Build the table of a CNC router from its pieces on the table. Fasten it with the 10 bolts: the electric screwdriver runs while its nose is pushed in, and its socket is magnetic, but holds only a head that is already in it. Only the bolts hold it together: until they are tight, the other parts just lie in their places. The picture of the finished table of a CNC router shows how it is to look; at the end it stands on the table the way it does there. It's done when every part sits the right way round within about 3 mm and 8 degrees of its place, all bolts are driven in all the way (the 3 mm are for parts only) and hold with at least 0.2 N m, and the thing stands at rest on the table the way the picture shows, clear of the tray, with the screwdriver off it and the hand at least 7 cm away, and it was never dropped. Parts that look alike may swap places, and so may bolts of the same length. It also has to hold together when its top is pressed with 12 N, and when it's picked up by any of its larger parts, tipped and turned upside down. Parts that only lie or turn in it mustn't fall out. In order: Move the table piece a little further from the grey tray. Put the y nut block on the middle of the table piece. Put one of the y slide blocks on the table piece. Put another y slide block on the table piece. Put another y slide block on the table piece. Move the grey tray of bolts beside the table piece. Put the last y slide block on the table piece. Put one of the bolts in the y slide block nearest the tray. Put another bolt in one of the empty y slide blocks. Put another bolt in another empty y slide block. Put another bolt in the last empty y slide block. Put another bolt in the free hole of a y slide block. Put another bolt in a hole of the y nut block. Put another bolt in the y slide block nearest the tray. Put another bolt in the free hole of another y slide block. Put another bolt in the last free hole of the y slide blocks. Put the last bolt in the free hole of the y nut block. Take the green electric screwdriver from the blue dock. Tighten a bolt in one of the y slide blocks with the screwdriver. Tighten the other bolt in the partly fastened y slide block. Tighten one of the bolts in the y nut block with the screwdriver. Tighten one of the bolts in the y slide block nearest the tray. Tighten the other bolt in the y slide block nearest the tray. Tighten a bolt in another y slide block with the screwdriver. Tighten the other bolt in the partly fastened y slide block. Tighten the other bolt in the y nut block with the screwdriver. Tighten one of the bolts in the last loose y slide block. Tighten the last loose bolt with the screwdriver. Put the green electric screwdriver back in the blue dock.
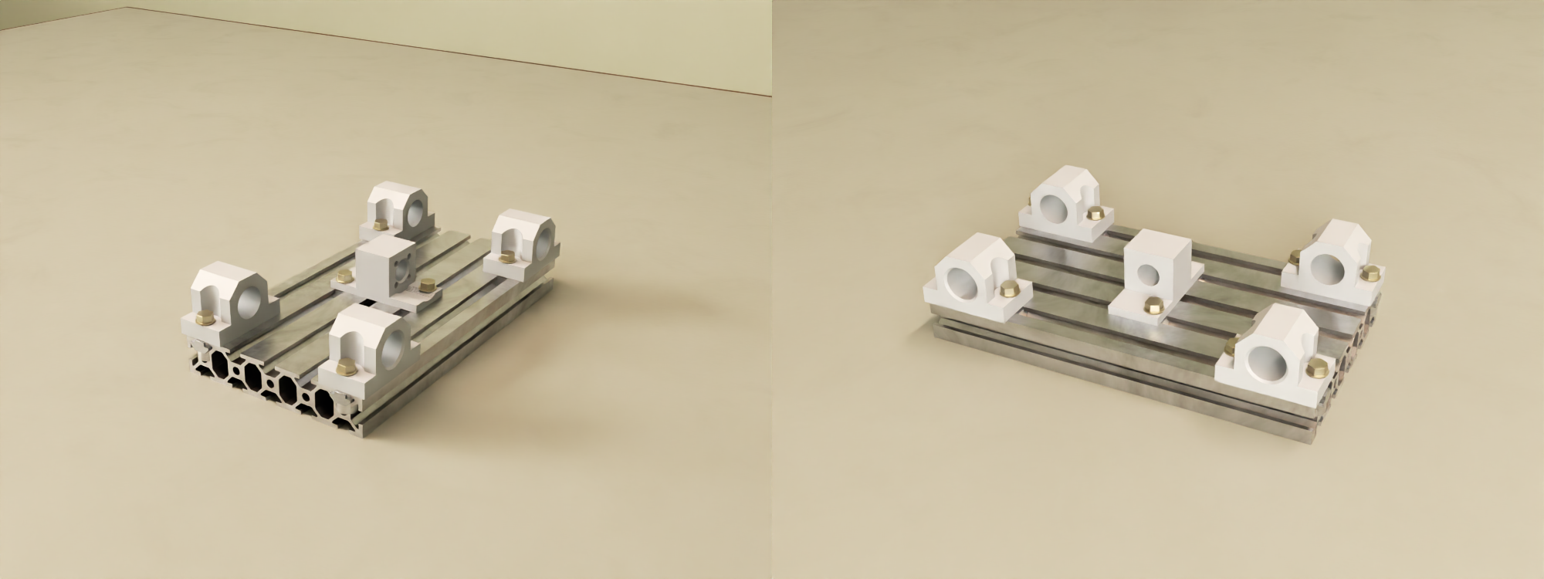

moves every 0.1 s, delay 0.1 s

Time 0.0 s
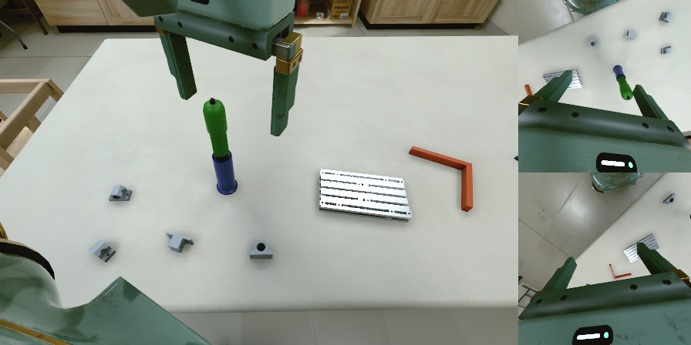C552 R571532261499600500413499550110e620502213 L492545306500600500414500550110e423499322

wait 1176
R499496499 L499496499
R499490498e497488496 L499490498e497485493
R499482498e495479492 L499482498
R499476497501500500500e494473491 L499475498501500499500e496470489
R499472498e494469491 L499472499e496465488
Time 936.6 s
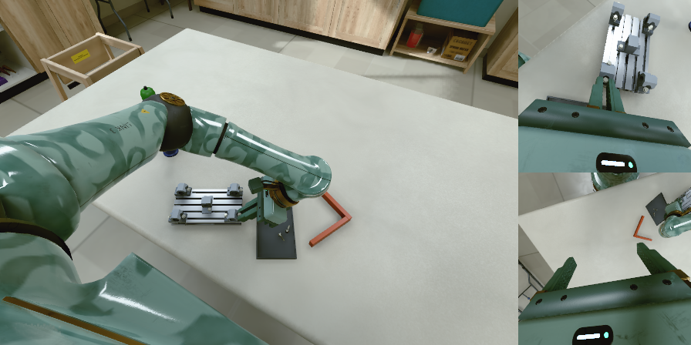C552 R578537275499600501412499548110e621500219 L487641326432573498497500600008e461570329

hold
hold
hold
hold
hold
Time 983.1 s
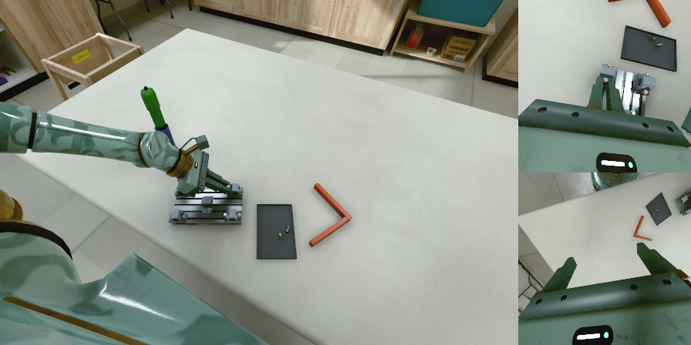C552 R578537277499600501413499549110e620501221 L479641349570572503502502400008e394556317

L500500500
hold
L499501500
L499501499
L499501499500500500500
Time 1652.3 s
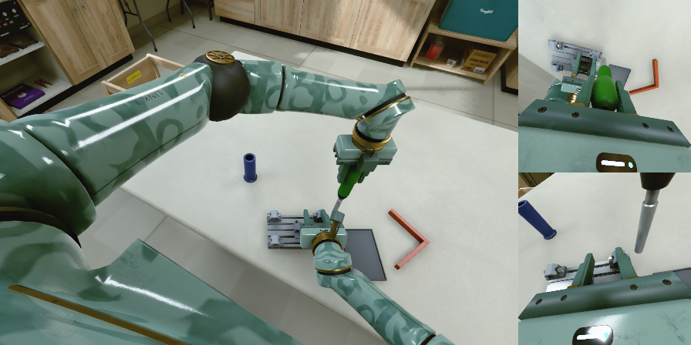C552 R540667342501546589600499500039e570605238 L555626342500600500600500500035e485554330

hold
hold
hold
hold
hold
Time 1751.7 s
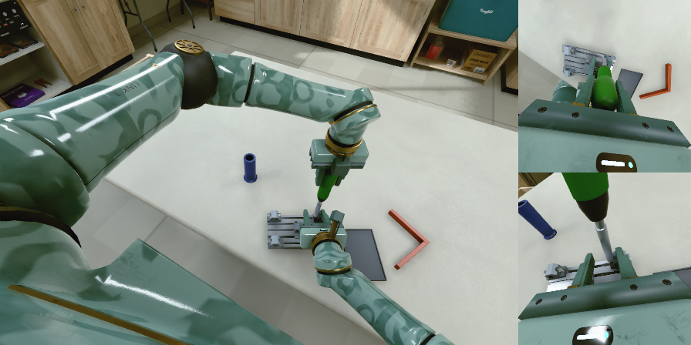C552 R540667342501546589600499500039e570605238 L542629343499600500600501500035e473553335

hold
hold
hold
hold
hold
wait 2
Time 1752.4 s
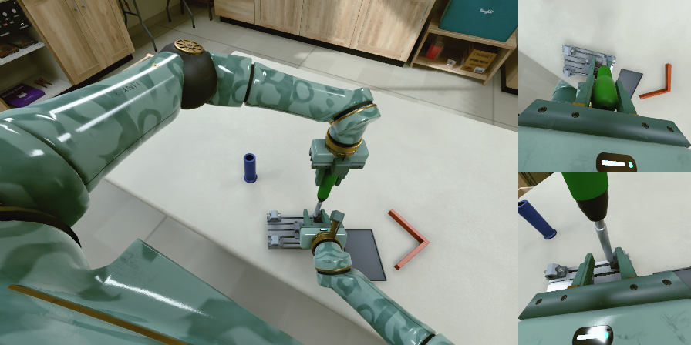C552 R540667342501546589600499500039e570605238 L542629343499600500600501500035e473553335

hold
hold
hold
hold
hold
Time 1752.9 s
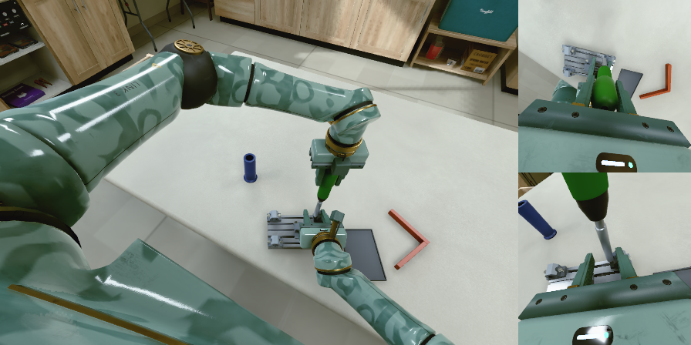C552 R540667342501546589600499500039e570605238 L542629343499600500600501500035e473553335

hold
hold
hold
hold
hold
L501499499
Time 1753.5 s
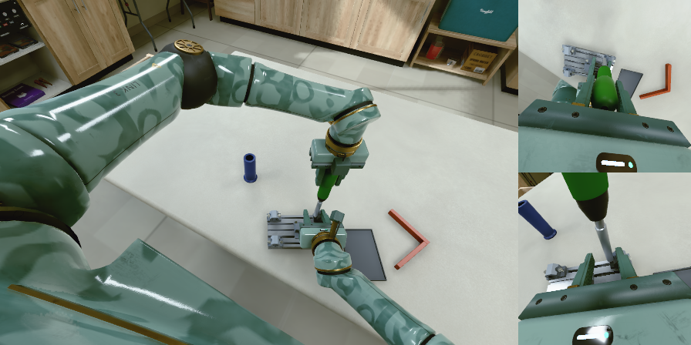C552 R540667342501546589600499500039e570605238 L542629343499600500600501500035e473553335

L502500499
L501501499
hold
L500501500500500499500
L500501500
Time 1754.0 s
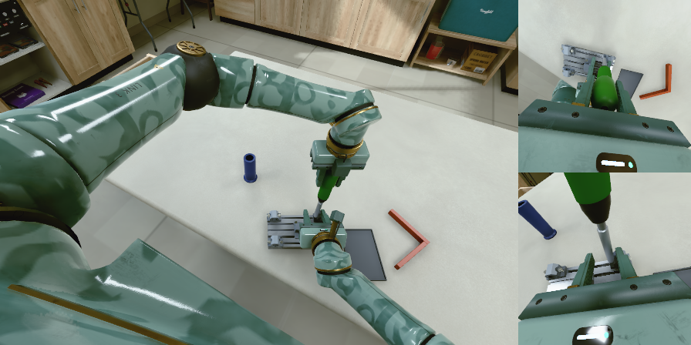C552 R540667342501546589600499500039e570605238 L543630342499600501600501500035e474553335

L501502500
hold
L501500499
hold
L501501500
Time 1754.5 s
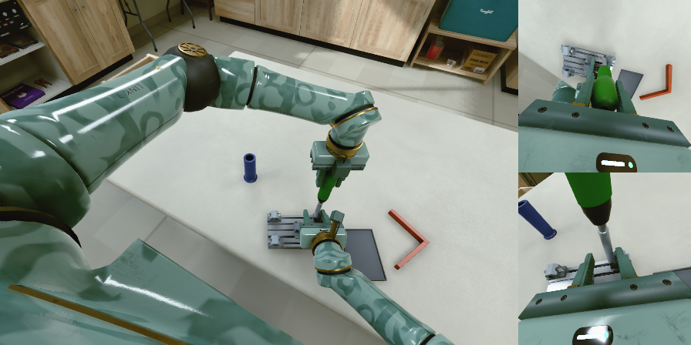C552 R540667342501546589600499500039e570605238 L543631342499600501600501500035e474554335

L501501500
hold
hold
hold
L501501500
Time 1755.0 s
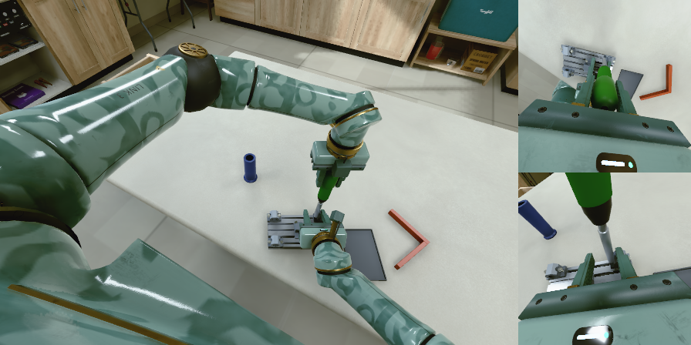C552 R540667342501546589600499500039e570605238 L543631343499600501600501500035e474554335

L501502501
hold
hold
hold
hold
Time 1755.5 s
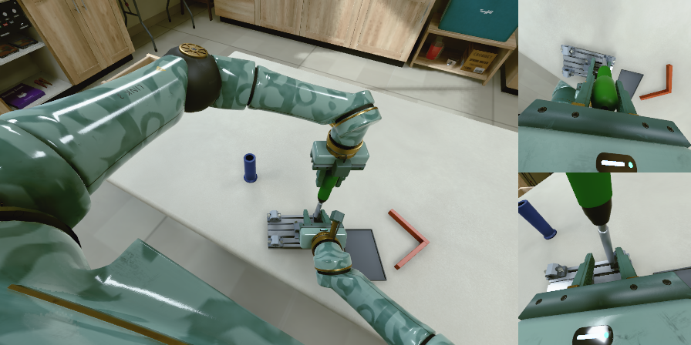C552 R540667342501546589600499500039e570605238 L543631343499600500600501500035e475554335

hold
hold
hold
hold
hold
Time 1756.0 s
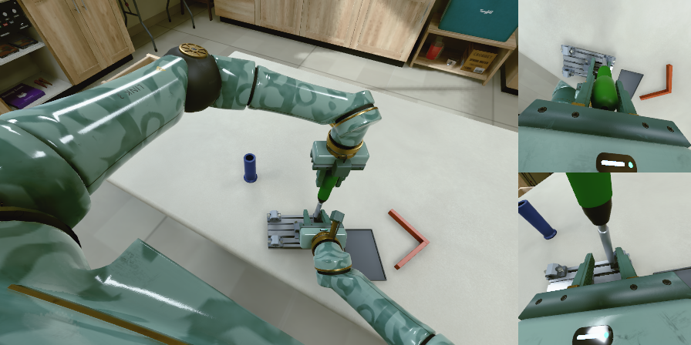C552 R540667342501546589600499500039e570605238 L543631343499600500600501500035e475554335

hold
hold
hold
hold
hold
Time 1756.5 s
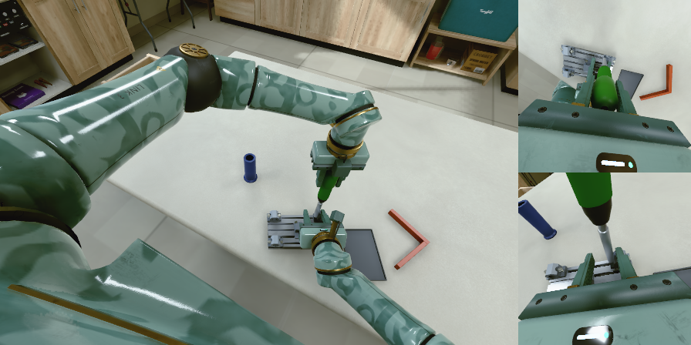C552 R540667342501546589600499500039e570605238 L543631343499600500600501500035e475554335

hold
hold
hold
L501502500
L501503500
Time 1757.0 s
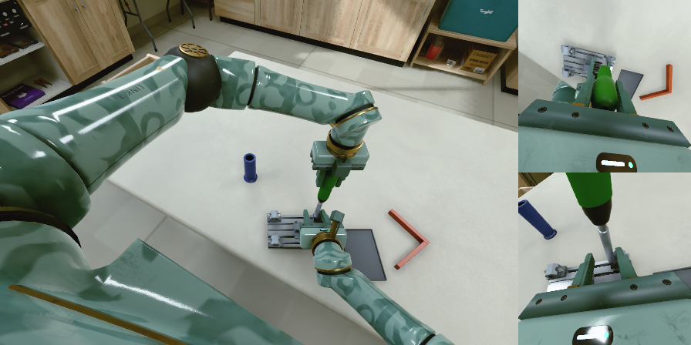C552 R540667342501546589600499500039e570605238 L543631343499600500600501500035e475554335

hold
L501503500
hold
L501503500
hold
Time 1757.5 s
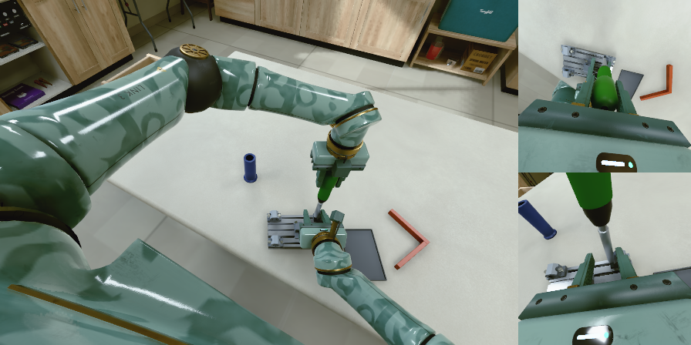C552 R540667342501546589600499500039e570605238 L543631343499600501600501500035e475554335

L501503500
L501503500
hold
L501504500
hold
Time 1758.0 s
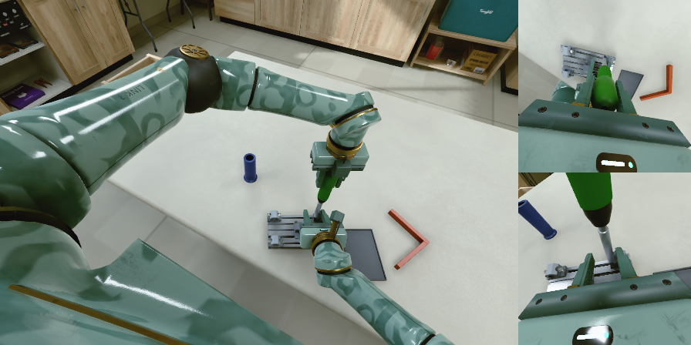C552 R540667342501546589600499500039e570605238 L543632343499600501600501500035e475554335

hold
hold
hold
hold
L501503500
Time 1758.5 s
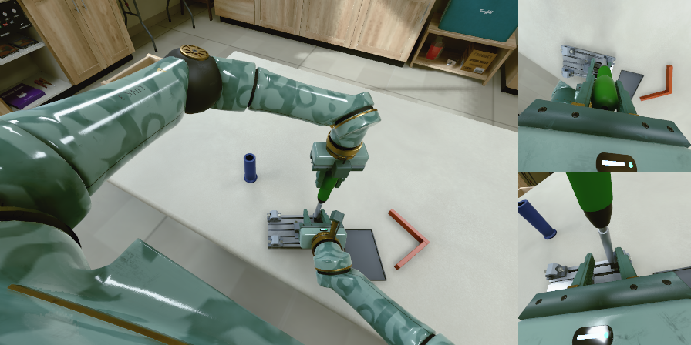C552 R540667342501546589600499500039e570605238 L543632343499600501600501500035e475554335

L501504500
hold
hold
hold
hold
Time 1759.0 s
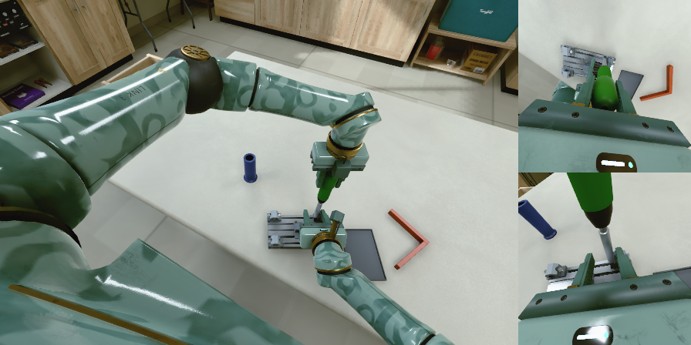C552 R540667342501546589600499500039e570605238 L543632343498600501600502500035e475555335

L501504500
hold
hold
hold
hold
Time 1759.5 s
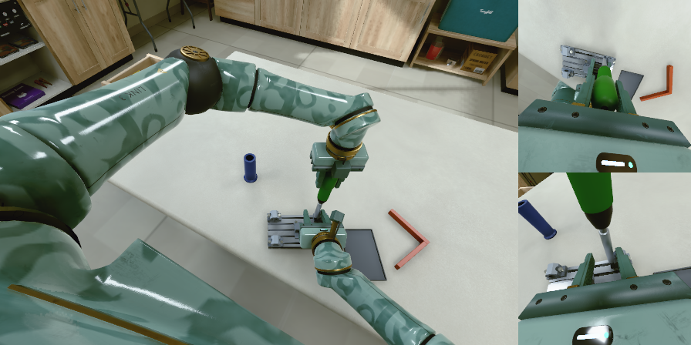C552 R540667342501546589600499500039e570605238 L543632343499600501600501500035e475555335

L501503500500500499490
L501503500500500499490
L501504500500500498490
L500504500500501498490
L501503499
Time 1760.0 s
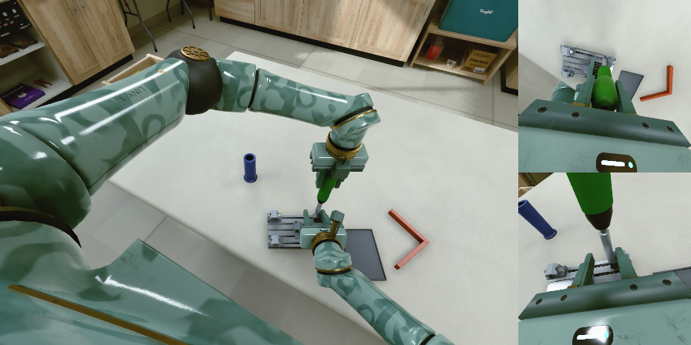C552 R540667342501546589600499500039e570605238 L543632343499600500600501500035e475555335

hold
hold
L501504500
hold
hold
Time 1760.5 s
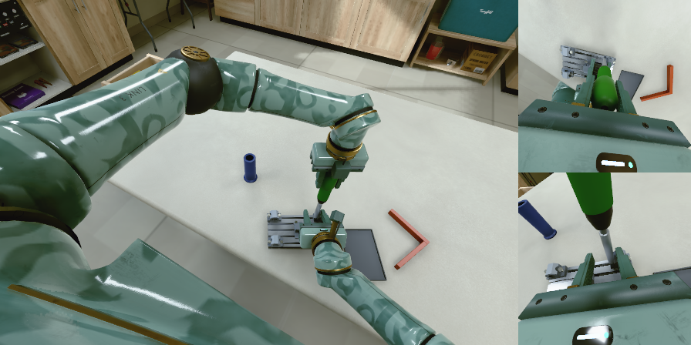C552 R540667342501546589600499500039e570605238 L543633343499600501600501500035e475555335

hold
hold
hold
hold
hold
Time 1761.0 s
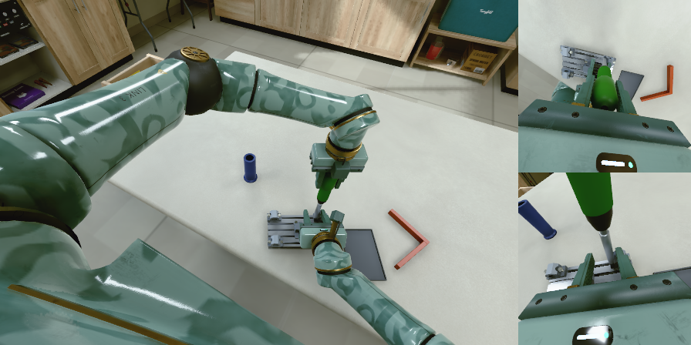C552 R540667342501546589600499500039e570605238 L543633343499600501600501500035e475555335

L501504500
hold
L501503499
hold
hold
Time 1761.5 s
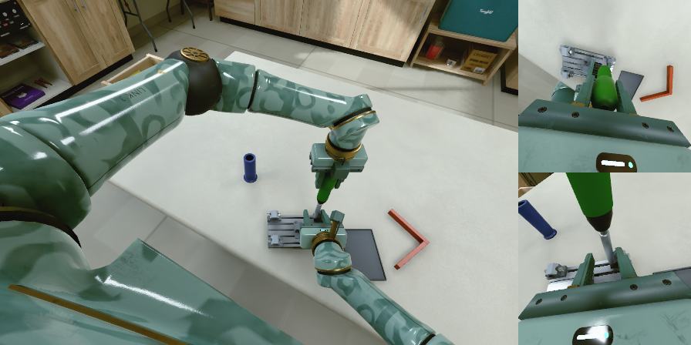C552 R540667342501546589600499500039e570605238 L543633343499600501600501501035e475555335

L501504500
hold
hold
hold
hold
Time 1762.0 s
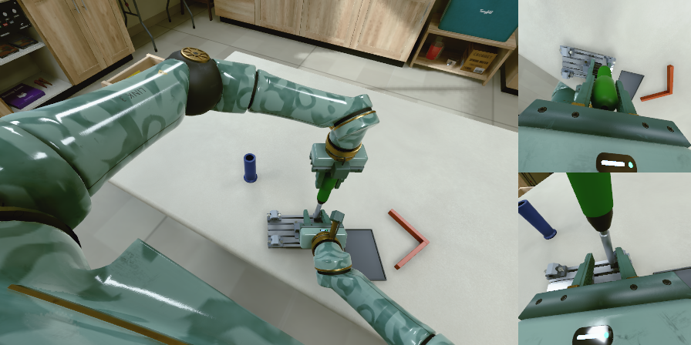C552 R540667342501546589600499500039e570605238 L543633343499600501600501500035e475555335

hold
hold
hold
hold
hold
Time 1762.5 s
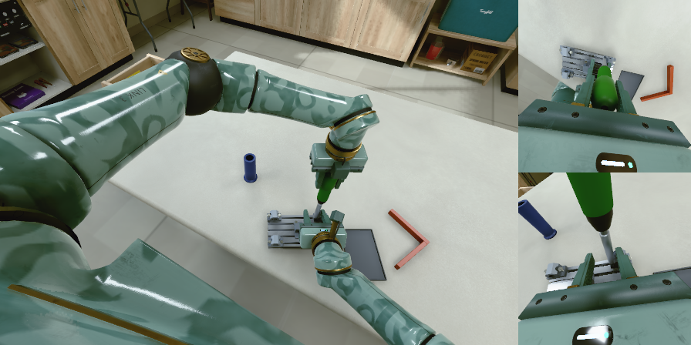C552 R540667342501546589600499500039e570605238 L543633343499600501600501500035e475555335

hold
hold
hold
hold
hold
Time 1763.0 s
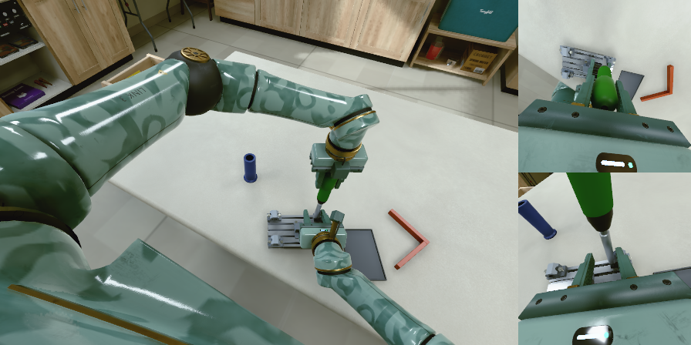C552 R540667342501546589600499500039e570605238 L543633343499600501600501500035e475555335

hold
hold
hold
hold
hold
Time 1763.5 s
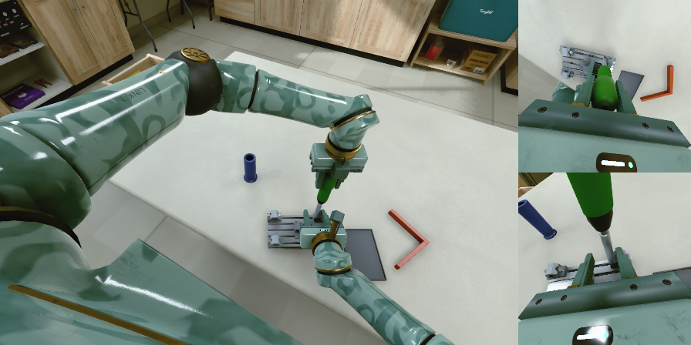C552 R540667342501546589600499500039e570605238 L543633343499600501600501500035e475555335

hold
hold
hold
hold
hold
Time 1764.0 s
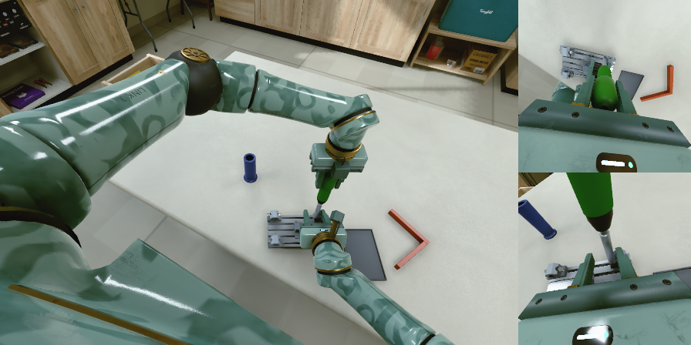C552 R540667342501546589600499500039e570605238 L543633343499600501600501500035e475555335

hold
hold
hold
hold
hold
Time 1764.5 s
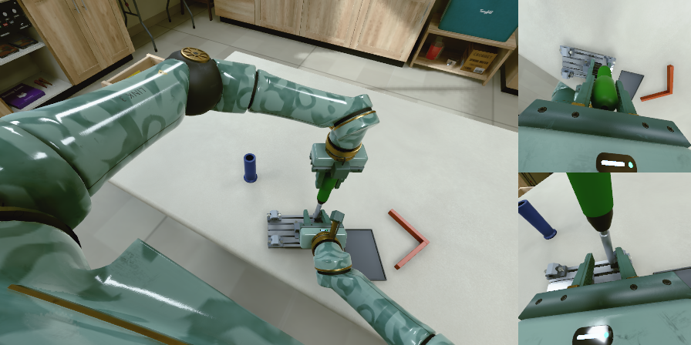C552 R540667342501546589600499500039e570605238 L543633343499600501600501500035e475555335

hold
hold
hold
hold
hold
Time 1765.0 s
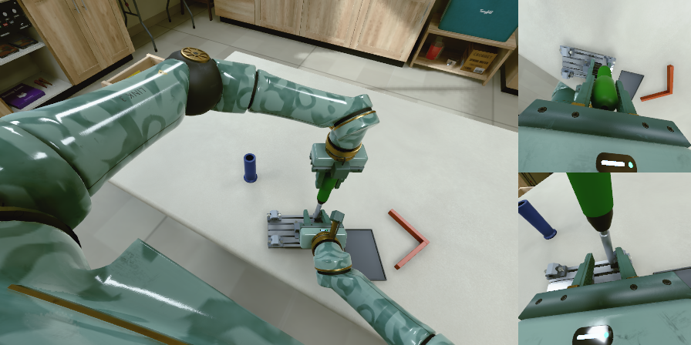C552 R540667342501546589600499500039e570605238 L543633343499600501600501500035e475555335

hold
hold
hold
hold
hold
